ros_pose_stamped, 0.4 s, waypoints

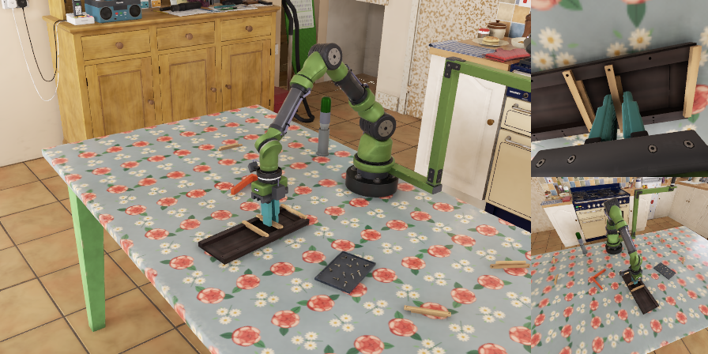R 437 38 30, -1 6 -100, -99 -12 1, 14. Camera 1245 1129 814, -53 -73 -43, -82 58 2
pose: {position: {x: 0.4370, y: 0.0382, z: 0.0300}, orientation: {x: -0.748, y: 0.663, z: 0.027, w: 0.019}}
gripper: {position: 0.0142}

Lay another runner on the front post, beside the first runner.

pose: {position: {x: 0.4379, y: 0.0355, z: 0.0255}, orientation: {x: -0.749, y: 0.663, z: 0.019, w: 0.013}}
gripper: {position: 0.0093}
